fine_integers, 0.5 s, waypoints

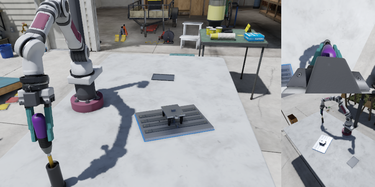R 123 -523 970, 6 -26 -96, -97 -23 0, 33. Camera 501 -946 1355, -19 87 -46, 98 20 -3
12302,-52280,97032,23212,-18315,3215,3345

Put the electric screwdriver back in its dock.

12288,-52337,92753,23230,-18315,3227,2349
